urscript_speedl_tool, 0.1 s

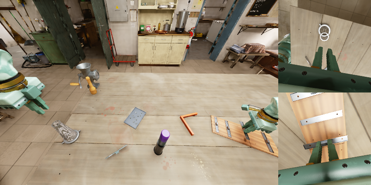R 618 519 248, 0 100 0, 43 0 90, 17. L -392 306 229, 0 100 0, 2 0 100, 12. Base. Camera 1339, 0 68 73, 100 0 0

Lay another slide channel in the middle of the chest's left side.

speedl(in_tool([-0.002, 0.000, 0.008, 0.00, 0.00, 0.00]), a=5) # right
rq_move(255) # right
speedl(in_tool([0.000, 0.000, 0.000, 0.00, 0.00, 0.00]), a=5) # left
rq_move(226) # left
set_base([0.000, 0.000, 0.00])
